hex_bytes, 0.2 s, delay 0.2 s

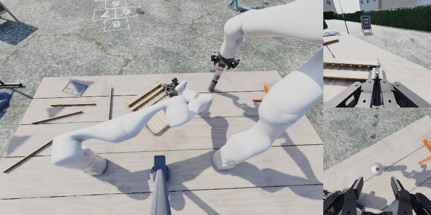R 334 558 618, 20 91 37, 88 0 -47, 63. L 32 768 644, -67 33 66, 70 0 71, 6. Camera 811, 0 85 52, 100 0 0

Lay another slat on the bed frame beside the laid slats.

800800800800800800447812800800800800800C17
